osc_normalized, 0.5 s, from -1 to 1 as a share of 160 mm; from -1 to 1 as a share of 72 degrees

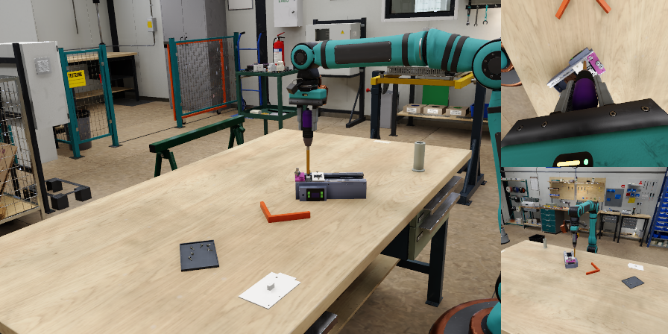R 723 -109 1009, 0 2 -100, 100 -1 0, 35. Base. Camera 182 1325 1361, 45 -84 -30, -89 -45 -5

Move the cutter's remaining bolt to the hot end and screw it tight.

[-0.004, -0.010, -0.075, 0.000, 0.000, 0.000, 1.00, 0.000, 0.000, 0.000]
